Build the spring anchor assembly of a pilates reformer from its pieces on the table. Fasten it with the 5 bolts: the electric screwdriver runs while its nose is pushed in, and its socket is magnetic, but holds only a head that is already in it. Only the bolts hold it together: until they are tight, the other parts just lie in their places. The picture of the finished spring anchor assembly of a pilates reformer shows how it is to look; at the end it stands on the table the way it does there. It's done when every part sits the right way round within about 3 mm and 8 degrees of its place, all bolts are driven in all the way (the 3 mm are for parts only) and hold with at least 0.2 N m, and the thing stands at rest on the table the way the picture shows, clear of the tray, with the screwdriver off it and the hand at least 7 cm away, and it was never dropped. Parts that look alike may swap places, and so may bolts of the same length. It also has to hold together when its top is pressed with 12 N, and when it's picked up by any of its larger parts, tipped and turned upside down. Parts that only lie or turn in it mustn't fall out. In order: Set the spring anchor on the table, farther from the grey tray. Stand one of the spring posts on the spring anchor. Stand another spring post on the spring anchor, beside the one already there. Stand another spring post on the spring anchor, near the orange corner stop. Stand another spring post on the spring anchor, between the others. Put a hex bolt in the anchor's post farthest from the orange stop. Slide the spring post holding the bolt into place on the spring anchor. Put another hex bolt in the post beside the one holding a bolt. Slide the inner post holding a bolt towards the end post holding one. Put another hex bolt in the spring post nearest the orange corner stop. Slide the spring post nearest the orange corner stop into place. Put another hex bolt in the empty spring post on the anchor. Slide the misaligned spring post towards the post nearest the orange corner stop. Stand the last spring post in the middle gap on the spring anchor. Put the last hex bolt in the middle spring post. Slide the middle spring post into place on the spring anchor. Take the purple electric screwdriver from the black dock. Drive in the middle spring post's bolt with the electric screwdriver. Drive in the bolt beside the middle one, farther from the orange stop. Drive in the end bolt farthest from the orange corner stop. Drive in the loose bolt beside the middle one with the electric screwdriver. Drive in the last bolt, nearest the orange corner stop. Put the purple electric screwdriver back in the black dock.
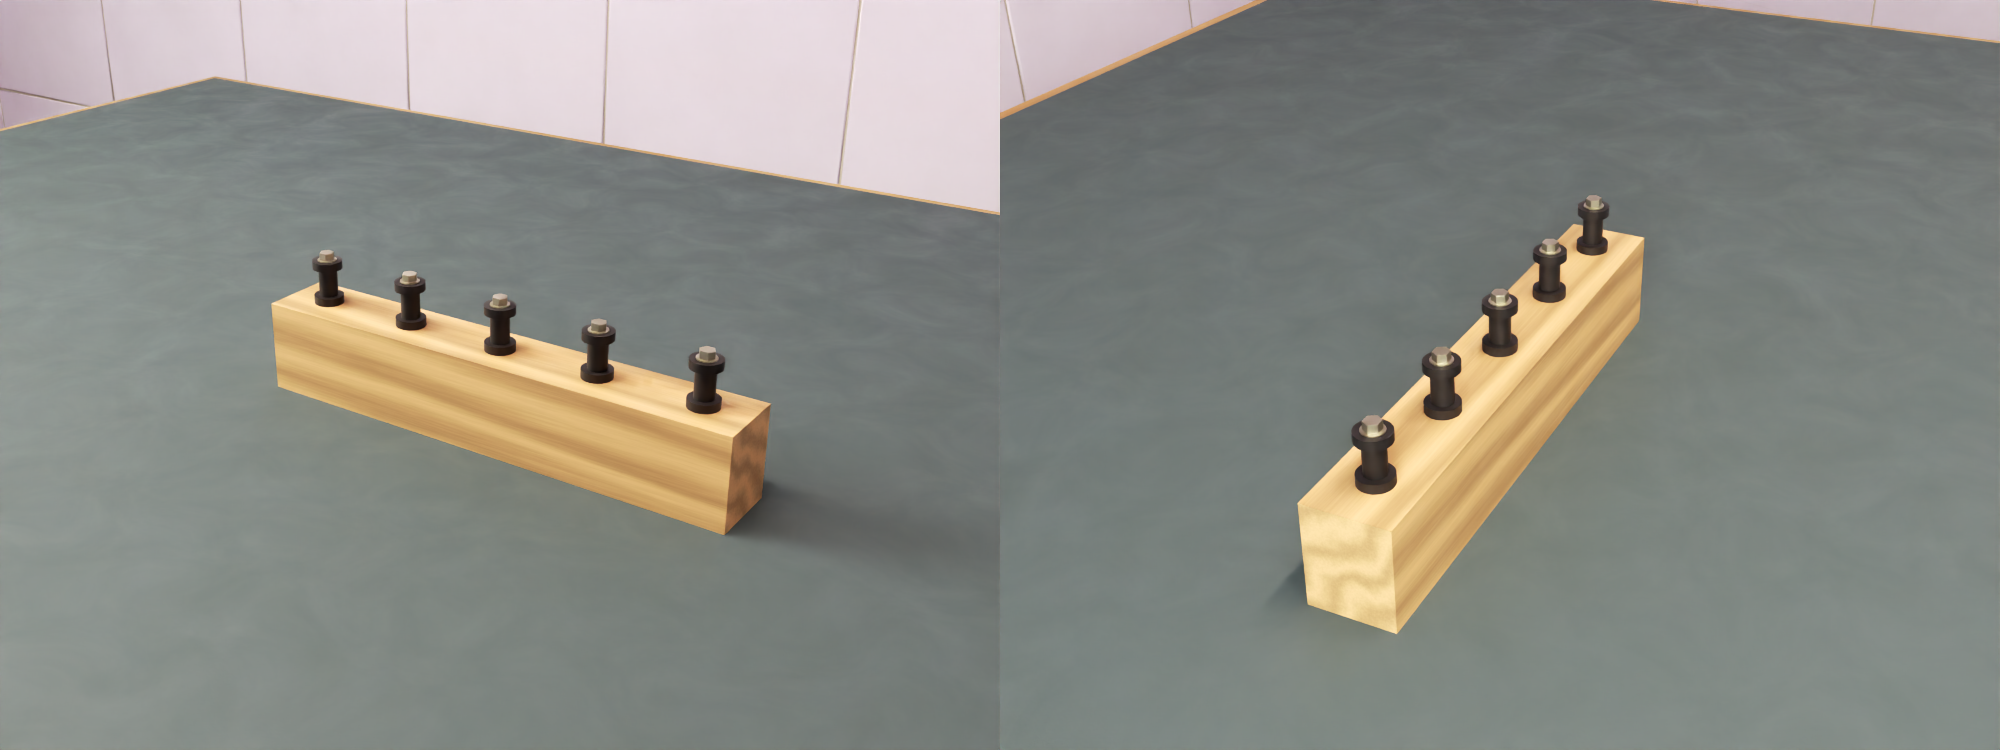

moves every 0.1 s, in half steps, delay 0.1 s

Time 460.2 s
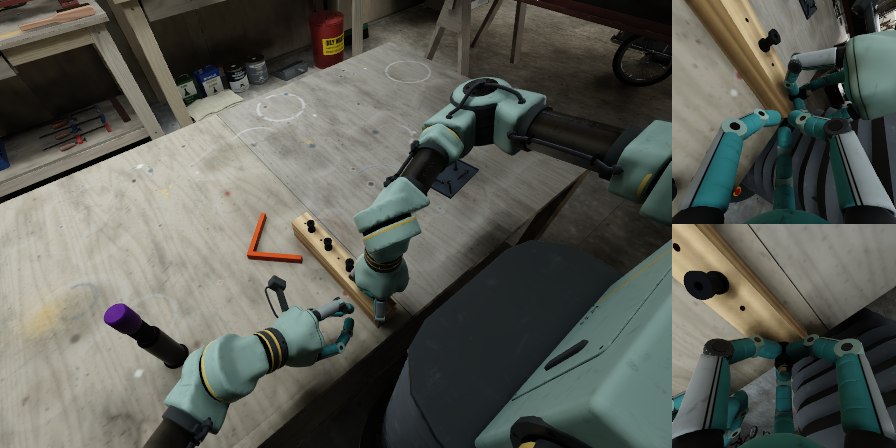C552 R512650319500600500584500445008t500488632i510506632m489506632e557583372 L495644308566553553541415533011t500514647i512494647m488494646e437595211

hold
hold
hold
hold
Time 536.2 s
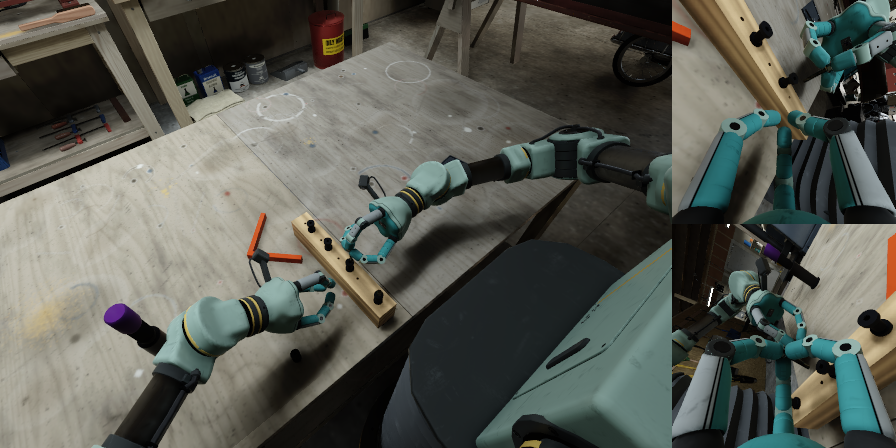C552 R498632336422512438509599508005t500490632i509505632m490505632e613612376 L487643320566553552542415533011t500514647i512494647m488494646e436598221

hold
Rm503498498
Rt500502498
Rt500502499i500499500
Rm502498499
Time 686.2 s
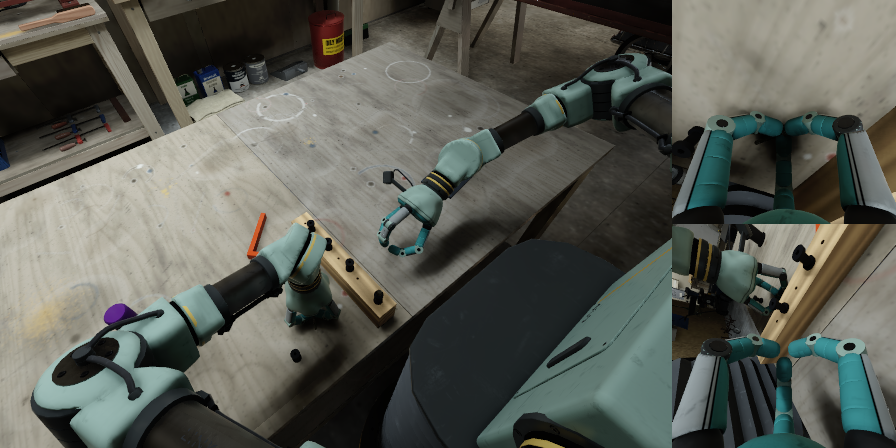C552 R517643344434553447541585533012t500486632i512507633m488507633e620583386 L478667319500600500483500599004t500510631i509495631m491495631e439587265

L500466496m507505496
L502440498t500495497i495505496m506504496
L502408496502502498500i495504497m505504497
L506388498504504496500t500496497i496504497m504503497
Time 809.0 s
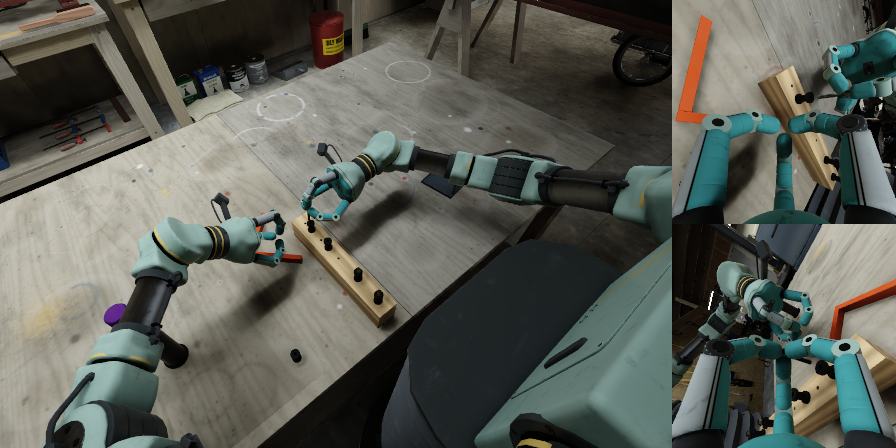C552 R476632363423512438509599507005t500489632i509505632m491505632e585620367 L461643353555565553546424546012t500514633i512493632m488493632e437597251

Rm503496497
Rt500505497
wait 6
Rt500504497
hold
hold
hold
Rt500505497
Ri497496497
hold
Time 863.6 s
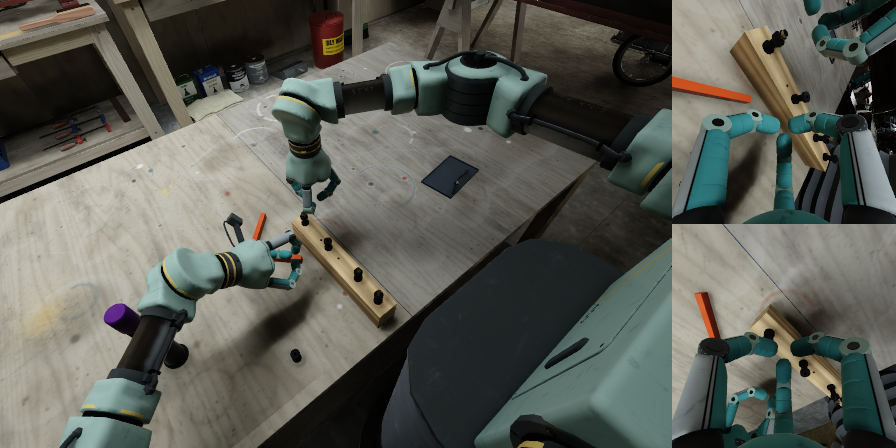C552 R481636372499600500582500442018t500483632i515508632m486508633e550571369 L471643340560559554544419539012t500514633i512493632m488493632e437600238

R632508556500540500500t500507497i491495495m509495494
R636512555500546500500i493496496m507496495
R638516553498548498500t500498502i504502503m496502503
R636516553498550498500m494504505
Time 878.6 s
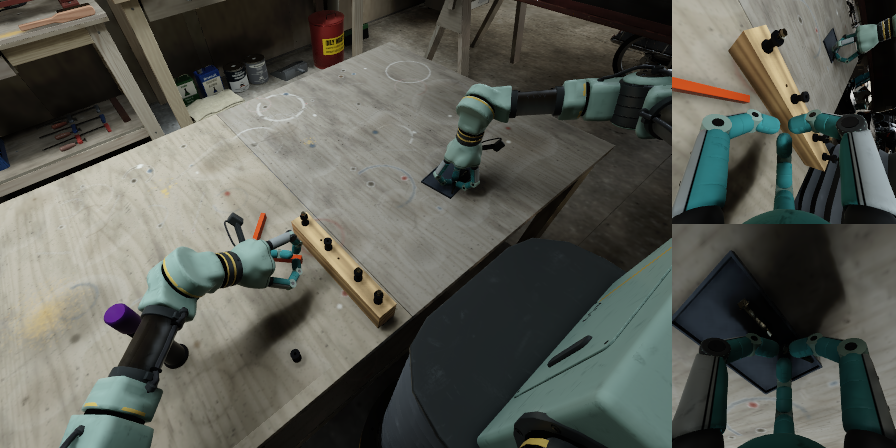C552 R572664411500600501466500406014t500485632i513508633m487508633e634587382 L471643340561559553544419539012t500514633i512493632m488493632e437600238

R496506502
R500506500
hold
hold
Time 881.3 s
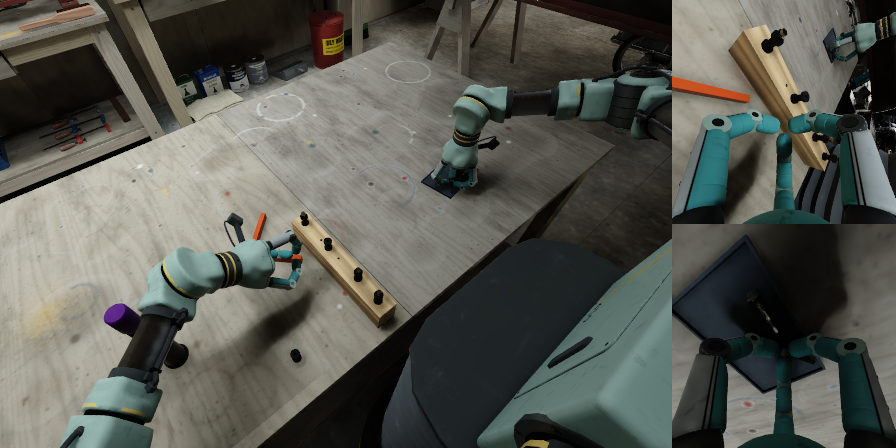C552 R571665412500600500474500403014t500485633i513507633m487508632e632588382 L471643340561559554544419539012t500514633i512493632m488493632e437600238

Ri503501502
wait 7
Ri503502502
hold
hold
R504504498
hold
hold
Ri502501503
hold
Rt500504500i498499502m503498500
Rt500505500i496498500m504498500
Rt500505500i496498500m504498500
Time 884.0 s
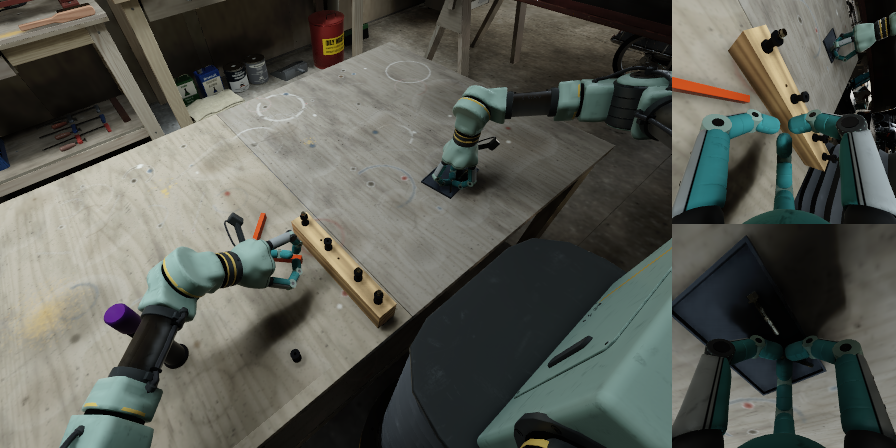C552 R571666412500600500474500403005t500490631i508506631m491506631e632588382 L471643340561559553544419539012t500514633i512493632m488493632e437600238

hold
hold
Ri495496497
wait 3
Ri495495497
hold
Rm505495496e498524496
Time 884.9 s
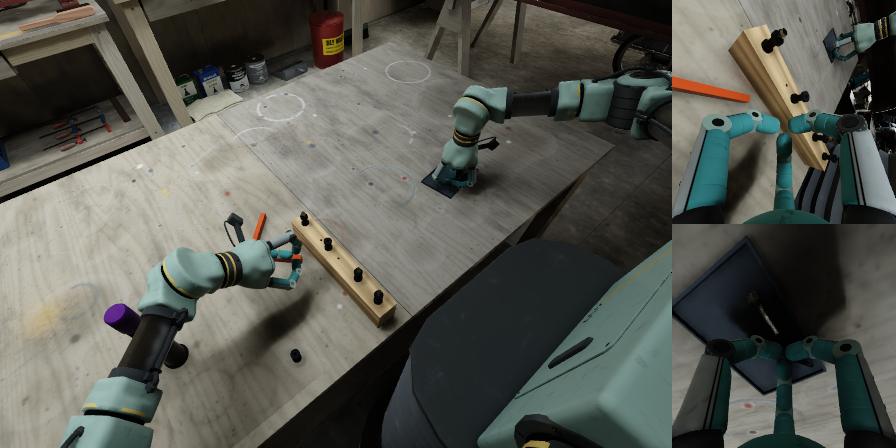C552 R571666412500600500474500403005t500490631i508506631m491506631e632588382 L471643340561559554544419539012t500514633i512493632m488493632e437600239

hold
hold
hold
hold
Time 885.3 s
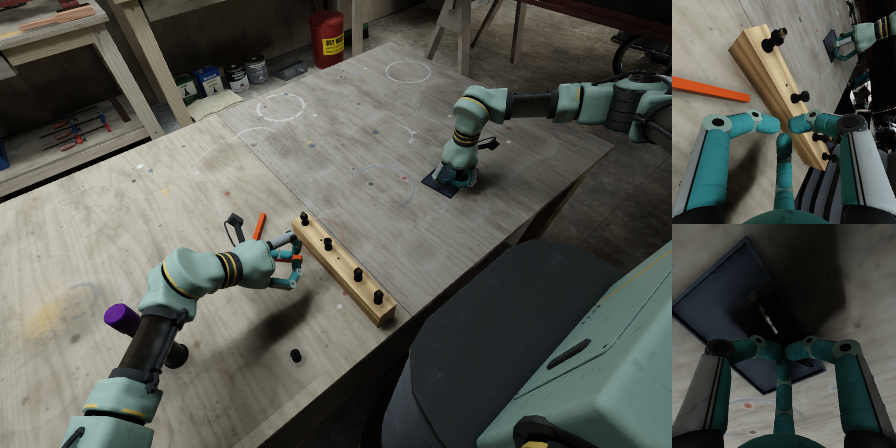C552 R571666412500600500474500403004t500490631i508505631m491505631e632590382 L471643340561559553544419539012t500514633i512493632m488493632e436600238

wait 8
R502504498t500506496i494494495m506494495
R502500498i493493495m507493495
R500492498i494494495m506494495
R498474498t500505497i495494496m505495496
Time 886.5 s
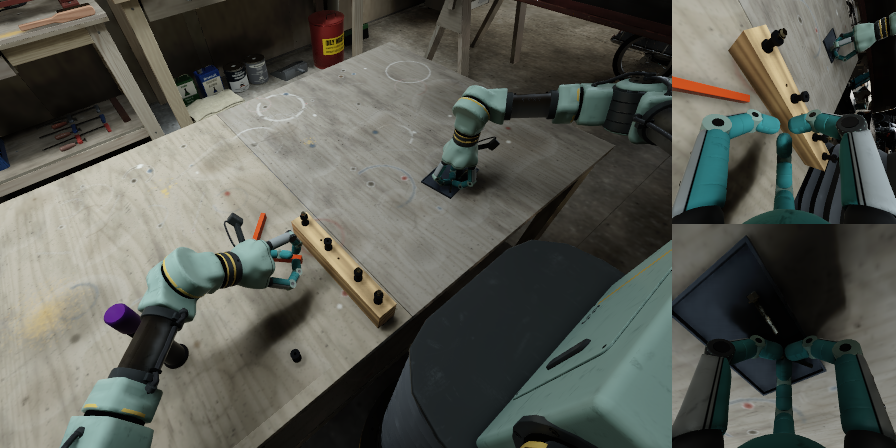C552 R571666412500600500474500403004t500490631i508505631m491505631e632590382 L471643340561559554544419539012t500514633i512493632m488493632e436600238

R498448498i496495496m504496496
R496418496500498502500t500503498i498497498m502497498
R494396492500492502500
R483392485498478504500t500504498
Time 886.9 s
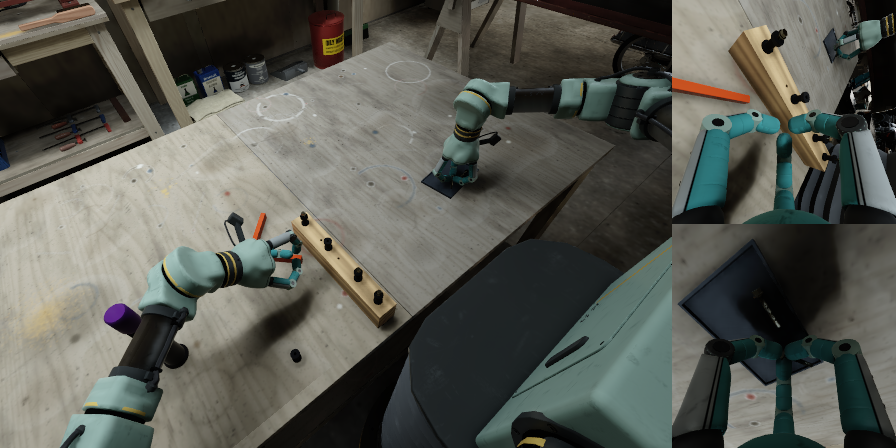C552 R570659412500600500474500403005t500489632i509505631m491505631e634586382 L471643340561559553544419539012t500514633i512493632m488493632e436600238

R471404475496460506500t500505497i497496497
R455428464494438510500m503496497
R442450452492418512500
R432462444493404516500
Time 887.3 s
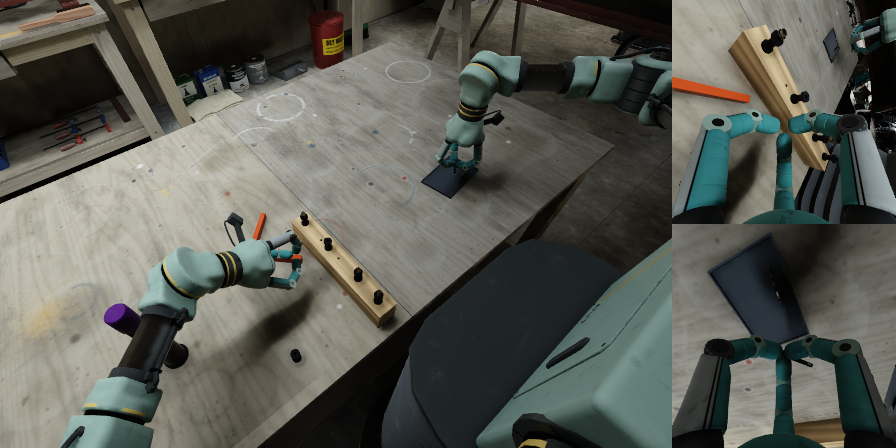C552 R565645409496600498496498400005t500489632i509505631m491505631e633580384 L471643340561559553544419539012t500514633i512493632m488493632e436600238

R426468440495396520500
R422472439497394522500
R422474439499392526500i497496498
R422478437501392526500
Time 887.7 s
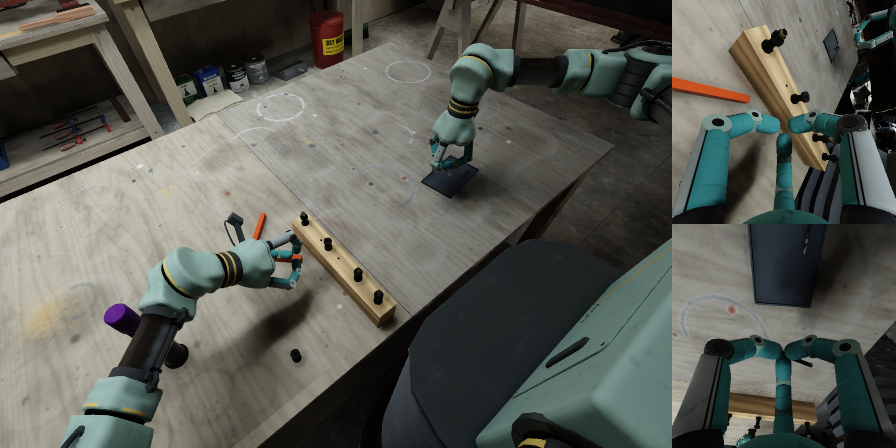C552 R555641401490599492541497409005t500489632i509505631m491505631e629579385 L471643340561559553544419539012t500514633i512493632m488493632e436600238

R422478437503392528500m503496498
R420478437507394530500
R420476437509396534500
R418478439509396536500m502497498
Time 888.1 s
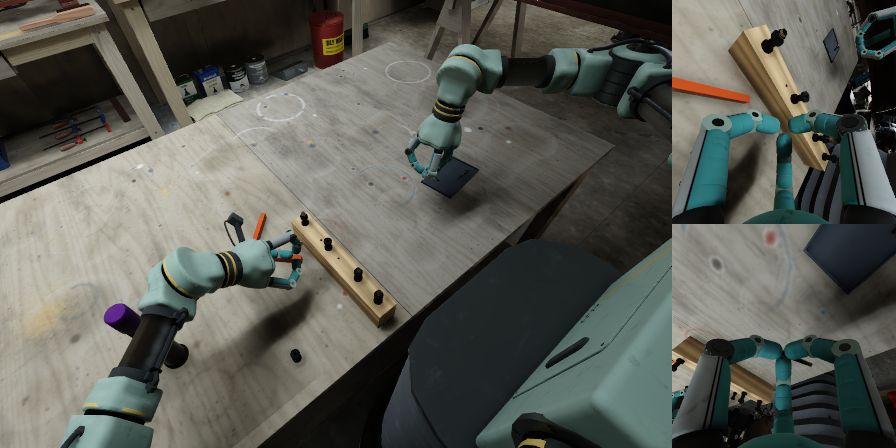C552 R543638392483597486583507445005t500489632i509505632m491505632e623578386 L471643340561559553544419539012t500514633i512493632m488493632e436600238

R418480439509402540500t500504498i498497498
R416482439506410546500
R416482439498424554500
R414480437488440562500
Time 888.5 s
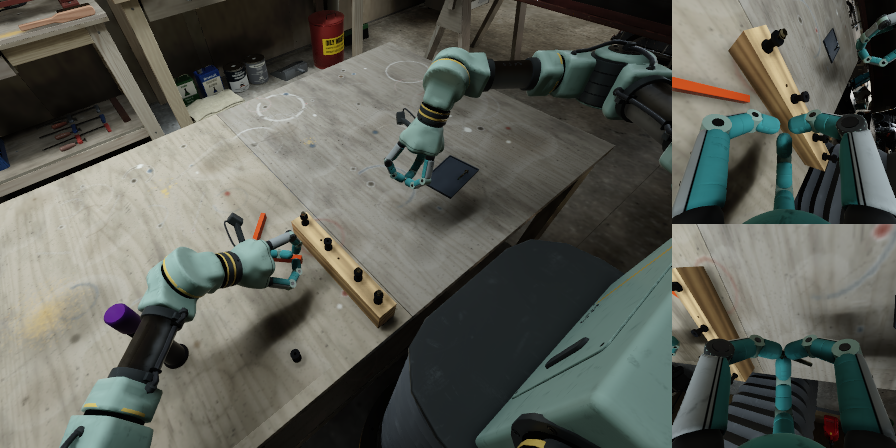C552 R530635382473594479596527495005t500489632i509505632m491505632e616579387 L471643340561559553544419539012t500514633i512493632m488493632e436600238

R414480435480454569500m501497498
R412480435475464575500i499497498
R414482435471472579500
R414482433471476583500t500504497
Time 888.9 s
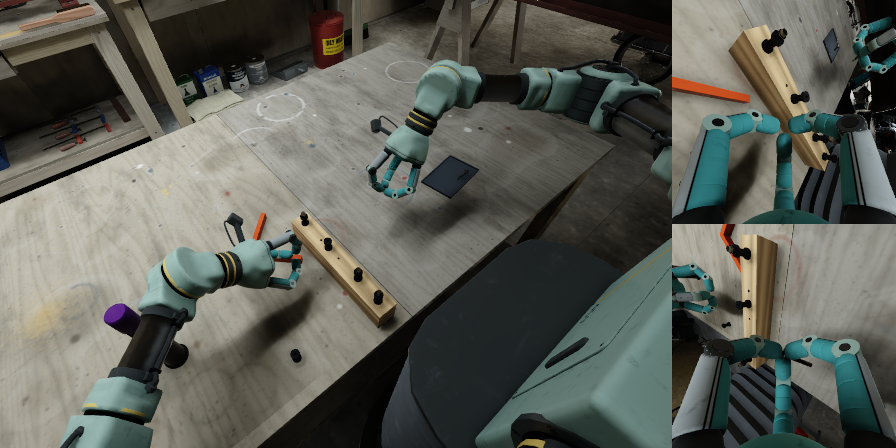C552 R514632371449576459577561519006t500489632i509505632m490505632e614592385 L471643340561559553544419539012t500514633i512493632m488493632e436600238

R416482433473480583500t500505497i498497498m502497498
R416482433475484585500t500505496
R418486435477486581500i497497498m503497498
R424496439480490573500
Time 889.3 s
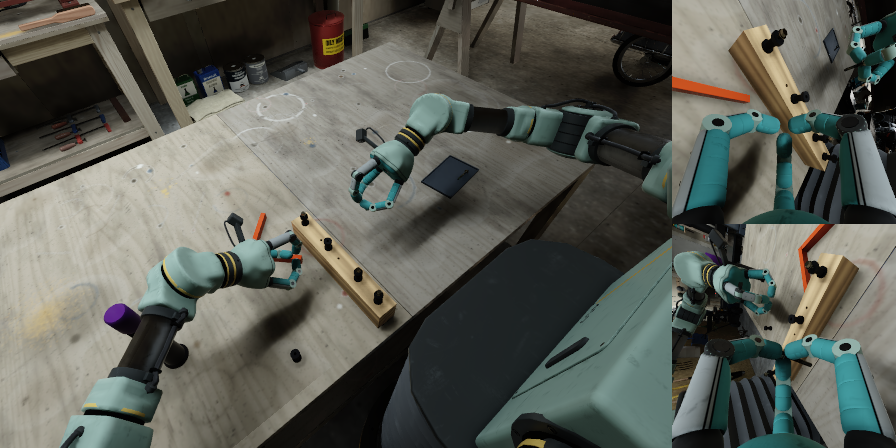C552 R502629362431547444546587516005t500489632i509505632m490505632e611605380 L471643340561559553544419539012t500514633i512493632m488493632e436600238

R432508446484494559500t500505497
R446522454489498538500i497496497m503496497
R459530461493500522500
R473528471
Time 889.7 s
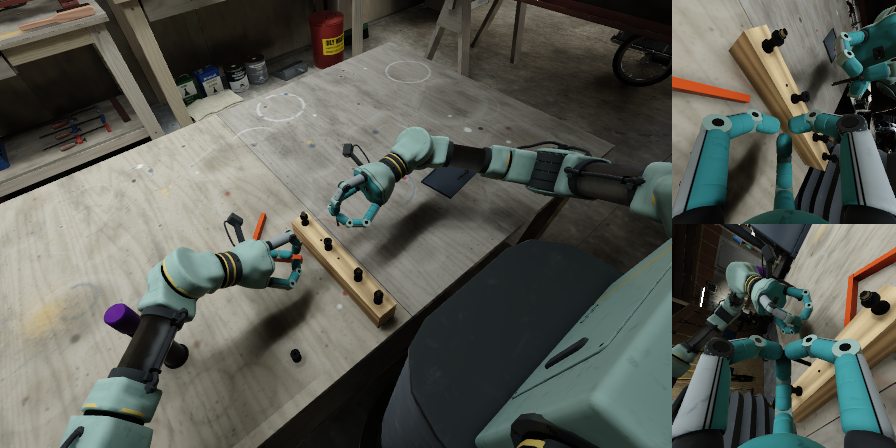C552 R489629353423515438512599509005t500489631i509505632m490505631e602623368 L471643340561559553544419539012t500514633i512493632m488493632e436600238

R483522479
hold
hold
hold
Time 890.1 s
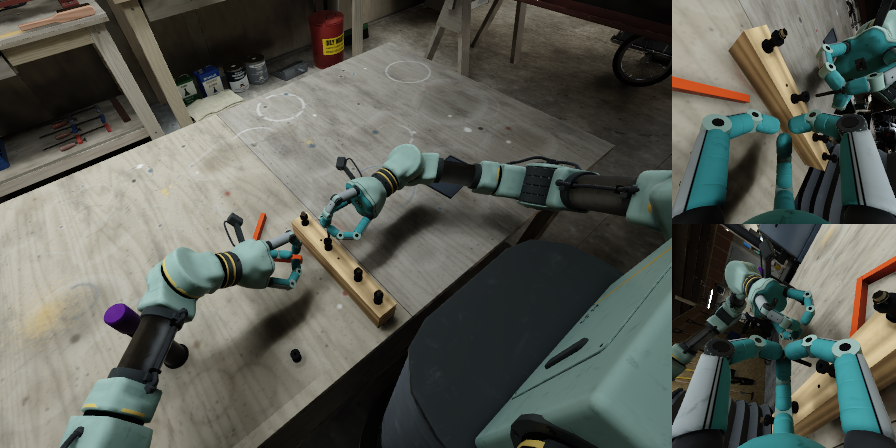C552 R486633350422512438510599508005t500489631i509505631m490505631e600625366 L471643340561559554544419539012t500514633i512493632m488493632e436600238

hold
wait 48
Rm503496498
hold
hold
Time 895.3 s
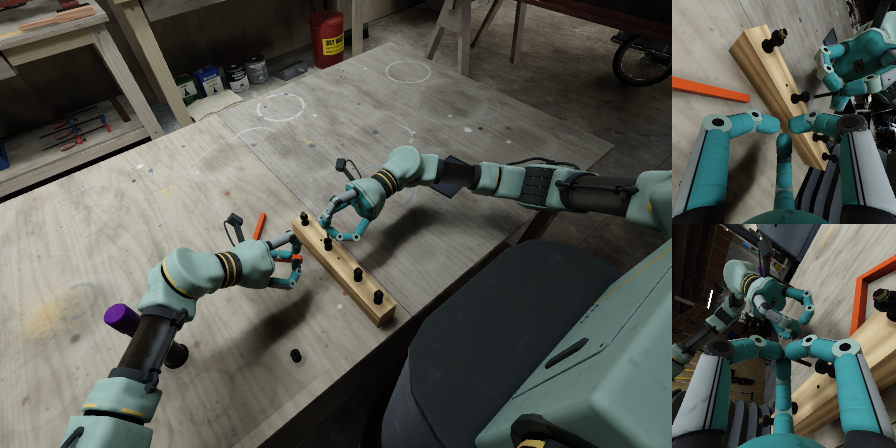C552 R486633349422512438510599508005t500489631i509505631m490505631e600625366 L471643340561559554544419539012t500514633i512493632m488493632e436600238

hold
Rt500504497
Ri498496498
hold
Rt500505497
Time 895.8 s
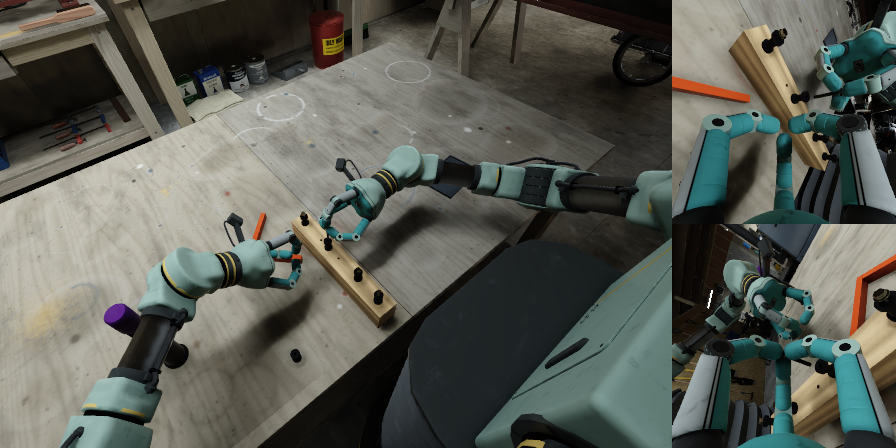C552 R486633349422512438510599508005t500489632i509504631m490505632e600625366 L471643340561559554544419539012t500514633i512493632m488493632e436600238

hold
Ri497497498
hold
hold
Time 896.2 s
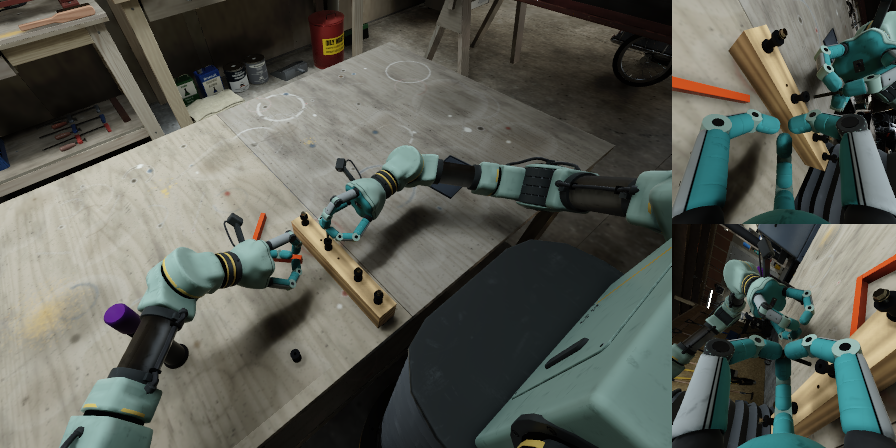C552 R486633349422512438510599508005t500489632i509504632m490504632e600625366 L471643340561559554544419539012t500514633i512493632m488493632e436600238

hold
hold
Rt500504498i498497498
Rm502497498
Rt500504497
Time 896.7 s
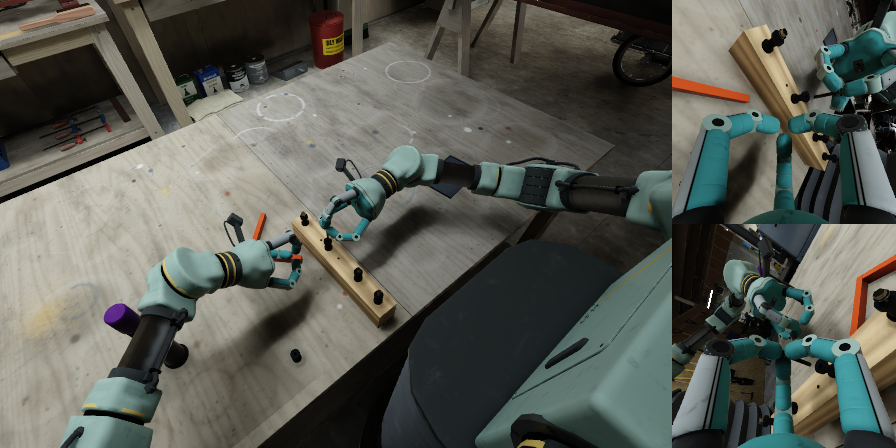C552 R486633349422512438510599508005t500489632i509504632m490504632e600625366 L471643340561559554544419539012t500514633i512493632m488493632e436600238

hold
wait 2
Rt500505497
hold
hold
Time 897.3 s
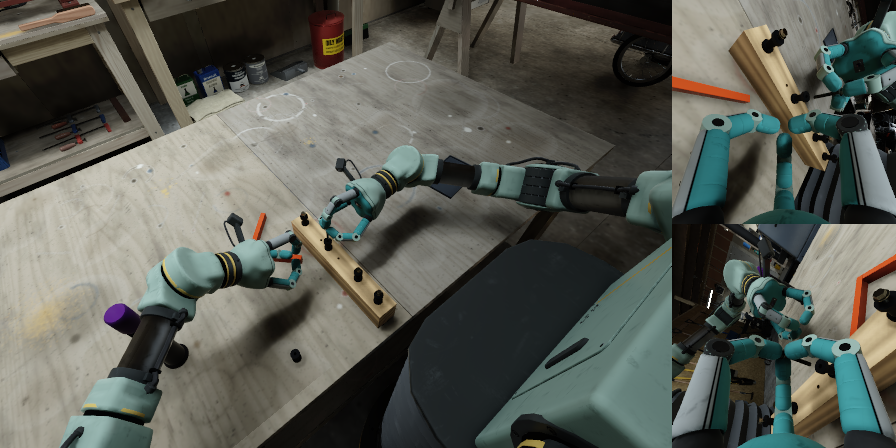C552 R486633349422512438510599508005t500489632i509504632m490505632e600625366 L471643340561559554544419539012t500514633i512493632m488493632e436600238

Rm503497497
hold
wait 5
Ri497496497
hold
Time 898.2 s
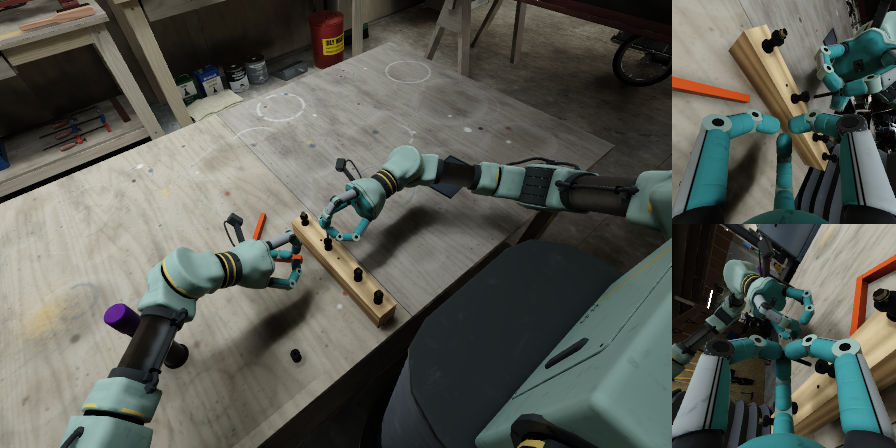C552 R486633349422512438510599508005t500489632i509504632m490505631e600625366 L471643340561559554544419539012t500514633i512493632m488493632e436600238

hold
Rm503496498
hold
hold
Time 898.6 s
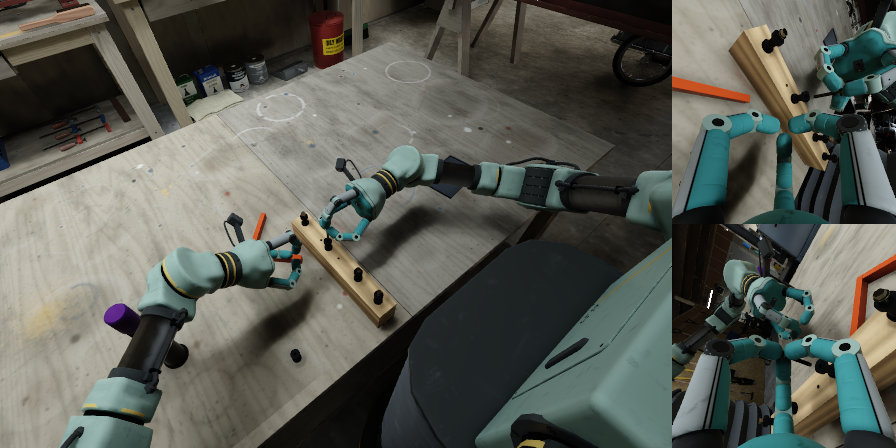C552 R486633349422512438510599508005t500489632i509504631m490505631e600625366 L471643340561559554544419539012t500514633i512493632m488493632e436600238

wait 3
Ri498497498
hold
Rt500504498
Rm502497498
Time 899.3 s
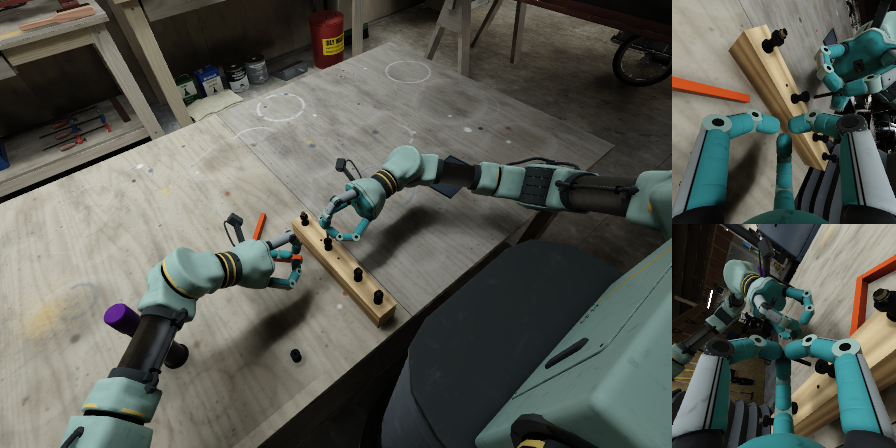C552 R486633349422512438510599508005t500489632i509504631m490504632e600625366 L471643340561559554544419539012t500514633i512493632m488493632e436600238

Rt500504497
hold
hold
Rt500505497
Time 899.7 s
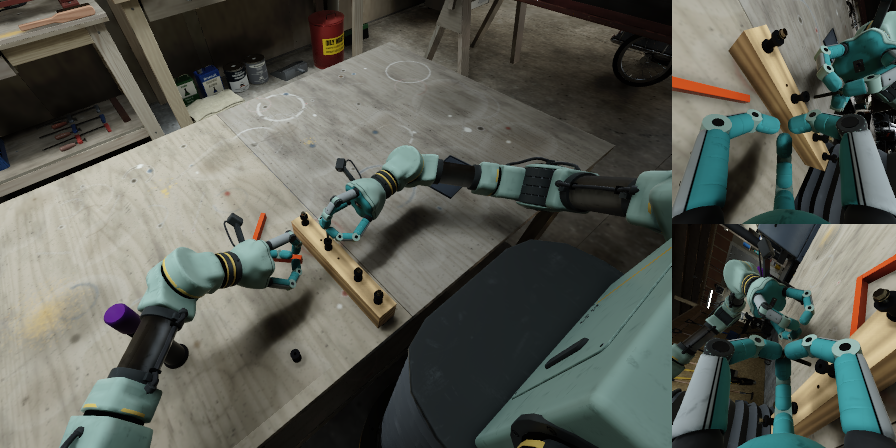C552 R486633349422512438510599508005t500489632i509504631m490505632e600625366 L471643340561559554544419539012t500514633i512493632m488493632e436600238

Rm503496497
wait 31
R502498500
R502500500
R500504502
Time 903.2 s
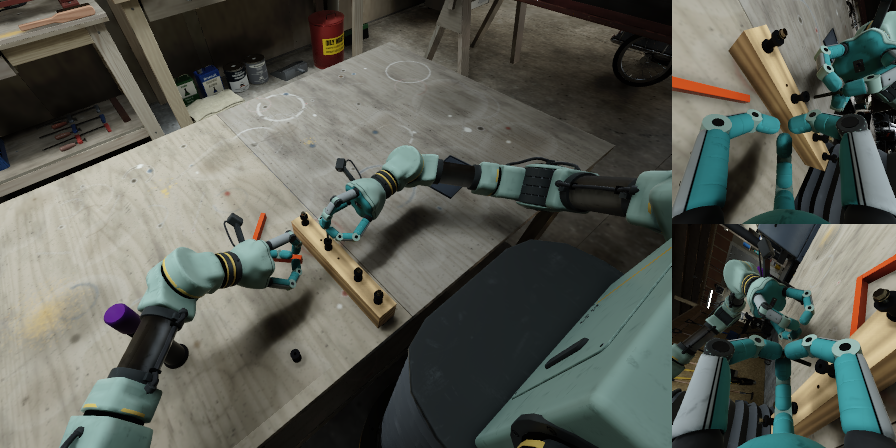C552 R486633349422512438510599508005t500489632i509504631m490504632e600625366 L471643340561559554544419539012t500514633i512493632m488493632e436600238

R500506502
R500508502
R500508502
R500506502
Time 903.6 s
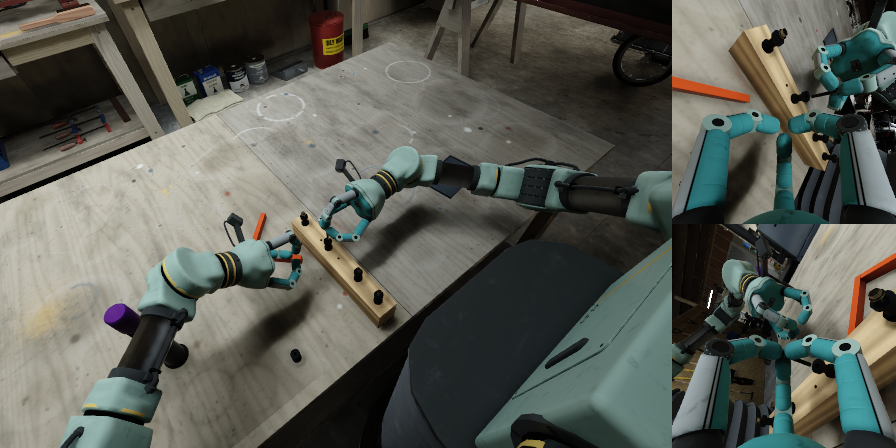C552 R486634350423512438510599508005t500489632i509504631m490504632e599626366 L471643340561559554544419539012t500514633i512493632m488493632e436600238

R500506500
R502506498
R502506498
R502506498
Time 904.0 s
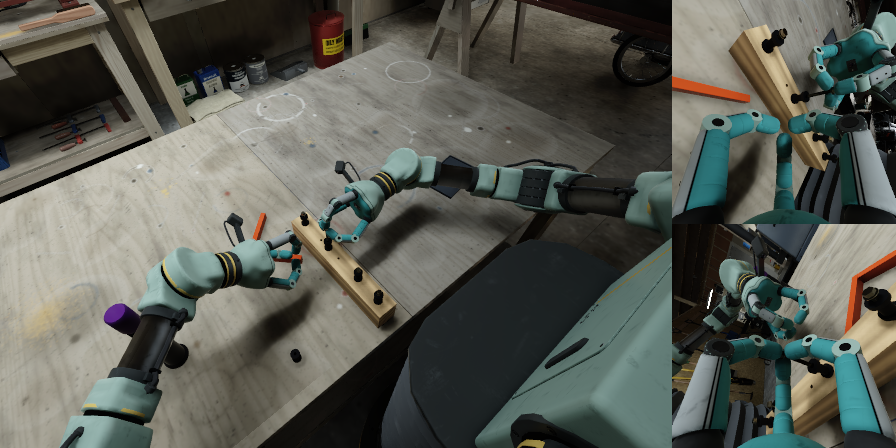C552 R486635350422512438510599508005t500489632i509504631m490504632e599626365 L471643340561559554544419539012t500514633i512493632m488493632e436600238

R502504498
hold
R504500500
hold
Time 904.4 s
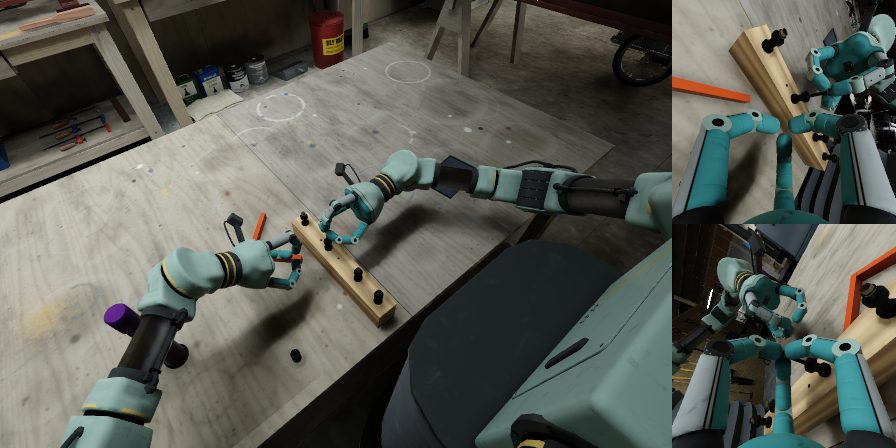C552 R486636350422512438510599508005t500489632i509504631m490504632e599627365 L471643340561559554544419539012t500514633i512493632m488493632e436600238

hold
hold
hold
hold
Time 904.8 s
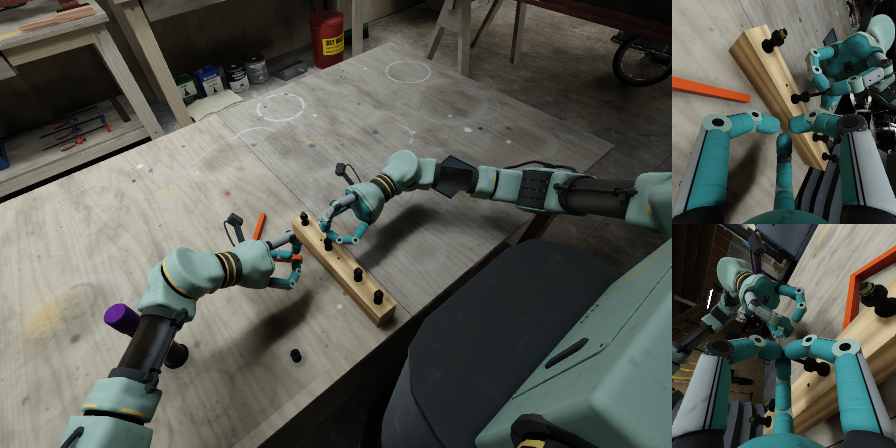C552 R486637350422512438510599508005t500489632i509504631m490504632e599627365 L471643340561559554544419539012t500514633i512493632m488493632e436600238

hold
hold
hold
hold
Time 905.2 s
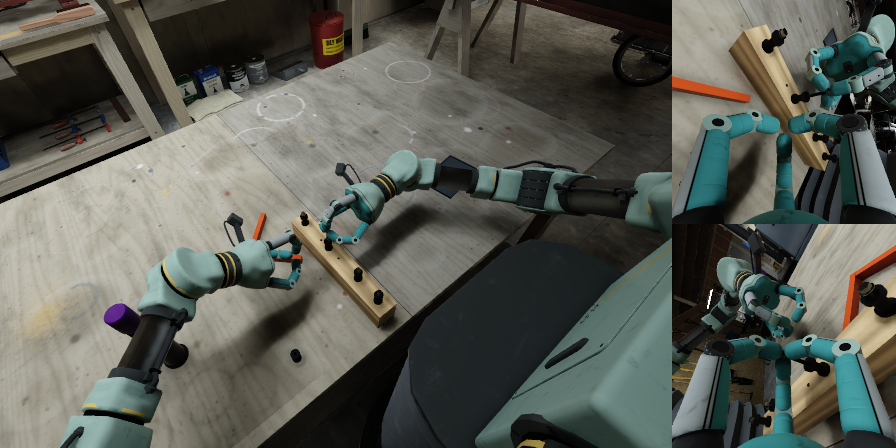C552 R486637350422512438510599508005t500489632i509504631m490504632e599627365 L471643340561559554544419539012t500514633i512493632m488493632e436600238

hold
hold
hold
hold
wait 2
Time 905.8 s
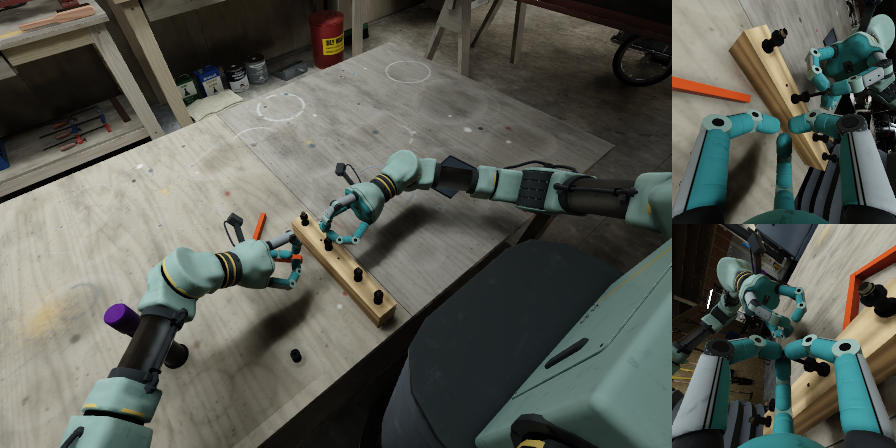C552 R486637350422512438510599508005t500489632i509504631m490504632e599627365 L471643340561559554544419539012t500514633i512493632m488493632e436600238

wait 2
R502498498
R502498498502500502500
R502500498
R502504498
R502508498504500502500
R504510496504500504500
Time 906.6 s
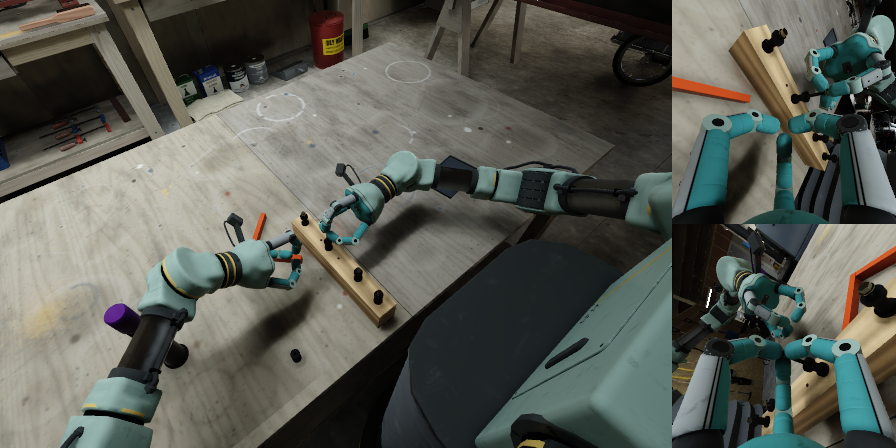C552 R486637350422512438509599509005t500489632i509504631m490504632e599627365 L471643340561559554544419539012t500514633i512493632m488493632e436600238

R504510496
R504510498
R502510498502500502500
R502510500
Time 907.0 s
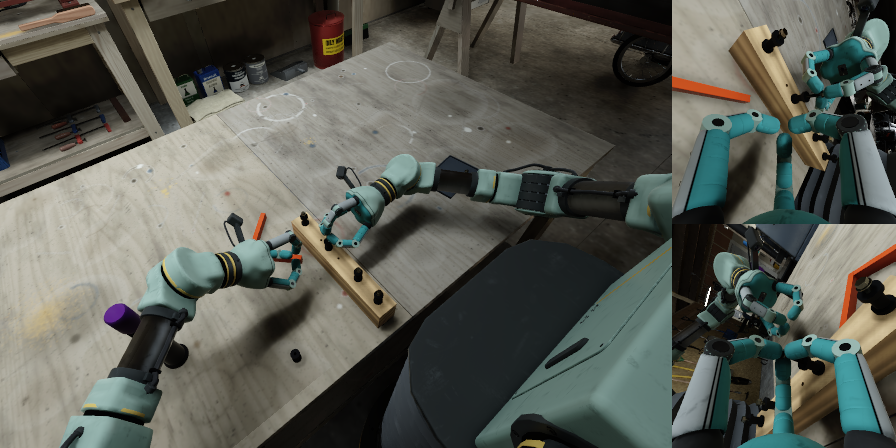C552 R486639350422512438507599510005t500489632i509504631m490504632e599628364 L471643340561559554544419539012t500514633i512493632m488493632e436600238

R502510500
R502508500
hold
R500502498
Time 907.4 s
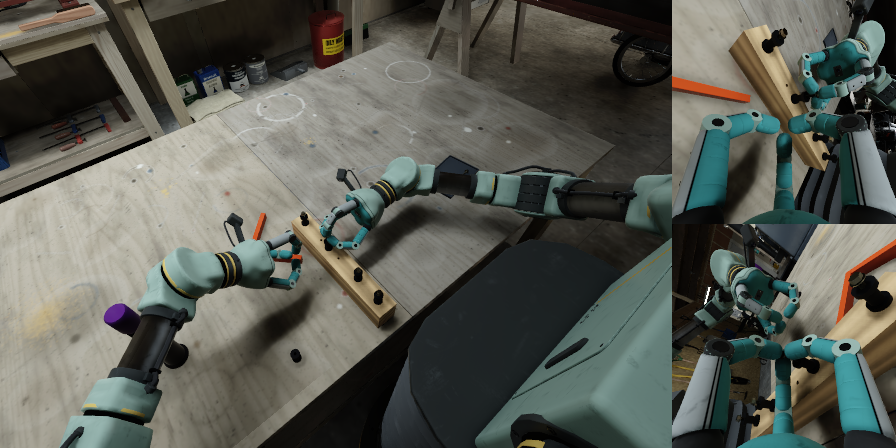C552 R486641350422512438507599511005t500489632i509504631m490504632e599628363 L471643340561559554544419539012t500514633i512493632m488493632e436600238

hold
hold
hold
R502496500
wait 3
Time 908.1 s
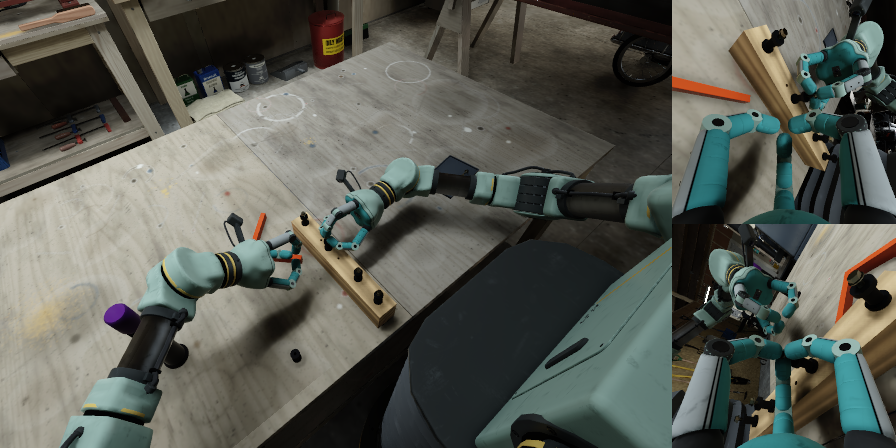C552 R486641350422512438507599511005t500489632i509504631m490504632e598628363 L471643340561559554544419539012t500514633i512493632m488493632e436600238

hold
Rm503497497
hold
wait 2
Ri497496497m503496497
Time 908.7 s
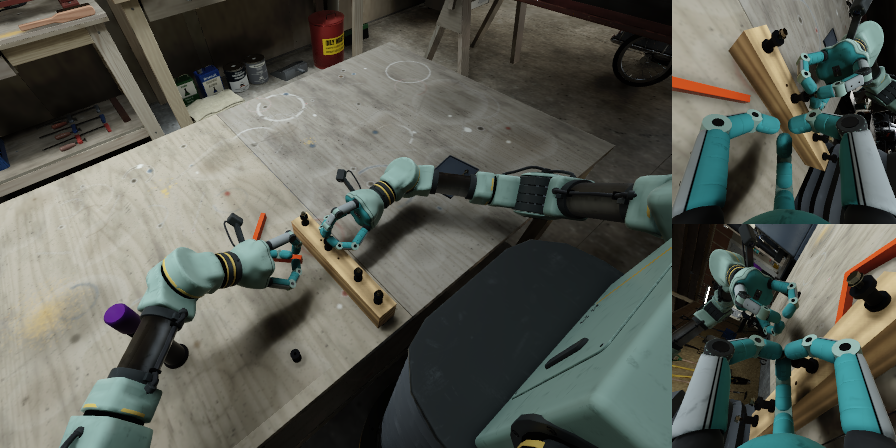C552 R486641350422512438507599511005t500489632i509504631m490505631e598628363 L471643340561559554544419539012t500514633i512493632m488493632e436600238

hold
hold
hold
hold
hold
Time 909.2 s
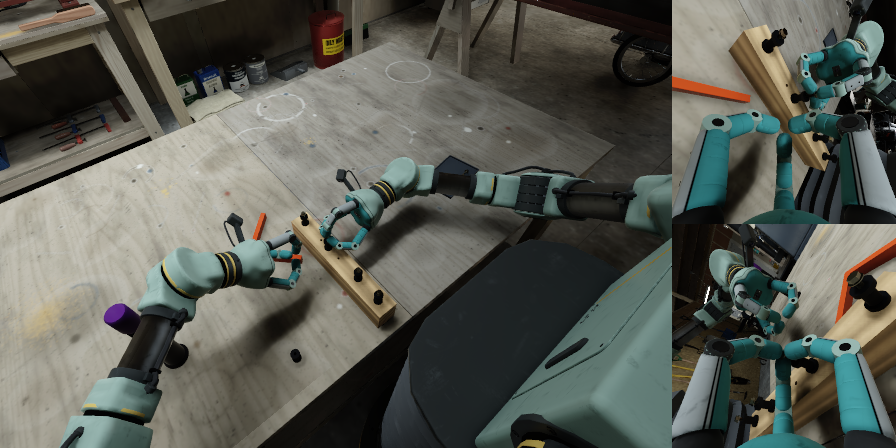C552 R486641350422512438507599511005t500489632i509504631m490504631e598628363 L471643340561559554544419539012t500514633i512493632m488493632e436600238

Rt500503499i498498499m502498499
Rt500501500i499500500m501500500
Rt500498500i501501500m499501500
Rt500497499i503501499m497501499
Rt500496499i504502499m496502499
